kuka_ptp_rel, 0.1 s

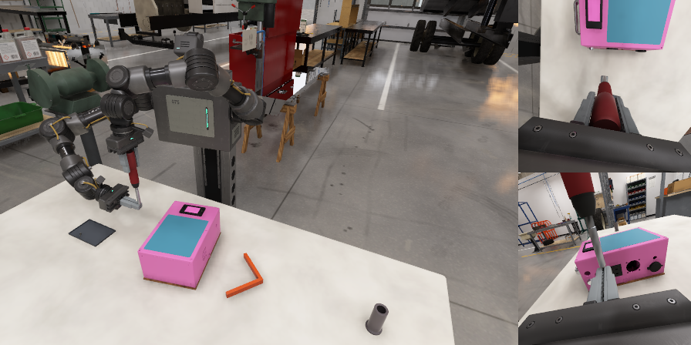R joints 71 44 -104 102 2 28 -117, 498 -56 150, 0 99 -16, 100 0 0, 2. L joints 128 -9 -111 80 -69 41 83, 498 -45 323, 0 0 -100, 99 -12 0, 35. Torso joints 687. Base. Camera 1212 567 838, -83 -19 -53, -25 97 4

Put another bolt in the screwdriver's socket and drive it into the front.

R: PTP_REL {A1 0.02, A2 -0.13, A3 0.06, A4 -0.20, A5 -0.03, A6 0.07, A7 0.07}
R: GRIP(0.2)
L: GRIP(22.1)
